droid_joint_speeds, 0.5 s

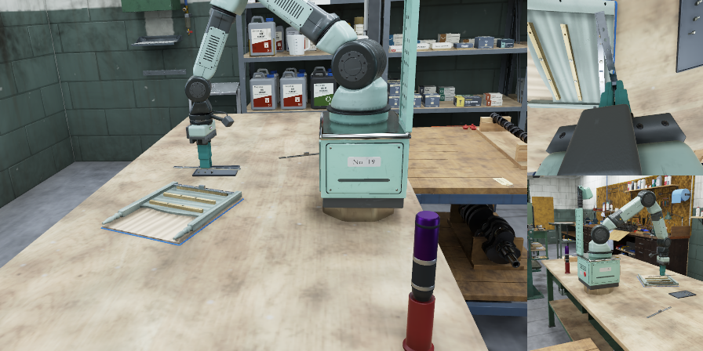R joints 19 47 12 112 -23 24 17, 439 -103 856, -1 0 -100, -12 -99 0, 7. Camera 81 1213 1284, 13 -93 -33, -99 -12 -5

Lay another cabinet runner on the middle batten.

[-0.40, 0.14, -0.12, -0.16, 0.18, -0.02, 0.45, 0.95]
